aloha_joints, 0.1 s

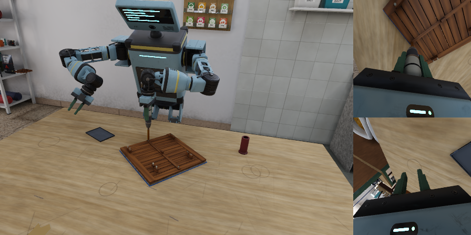R joints 104 58 -101 123 -141 93 -133, 492 -352 135, 46 -45 -77, -24 77 -59, 28. L joints 98 26 -77 99 78 -98 -20, 486 92 163, 0 0 -100, 100 -1 0, 31. Torso joints 435. Base. Camera 1493 474 646, -89 -20 -41, -24 97 4
[1.718, 0.453, -1.349, 1.730, 1.357, -1.709, -0.347, 0.28, 1.818, 1.018, -1.763, 2.141, -2.467, 1.620, -2.324, 0.25, 0.435, 0.000, 0.000, 0.000]

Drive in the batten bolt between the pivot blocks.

[1.708, 0.454, -1.354, 1.726, 1.347, -1.701, -0.352, 0.00, 1.818, 1.017, -1.763, 2.139, -2.467, 1.619, -2.325, 0.25, 0.435, 0.000, 0.000, 0.000]
